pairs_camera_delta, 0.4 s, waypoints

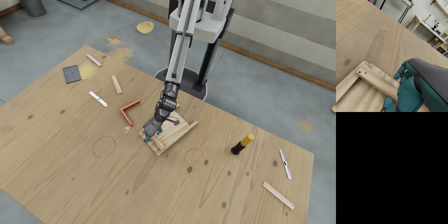R -78 139 991, -2 53 85, -75 55 -36, 24, tips 17 18 106, 17 78 105, 6 36 86, -9 31 78, -18 32 70. Base. Camera 943, 7 -54 -84

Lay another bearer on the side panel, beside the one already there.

position x=+4 y=-20 z=-32 rotation rx=+0.1 ry=+0.0 rz=+0.0 grip=+1 thumb thumb_x=+0 thumb_y=+0 thumb_z=+0 middle middle_x=+0 middle_y=+0 middle_z=+0 ring ring_x=+0 ring_y=+0 ring_z=+0 little little_x=+0 little_y=-1 little_z=+0 | base forward=+0 left=+0 turn_left=+0.0
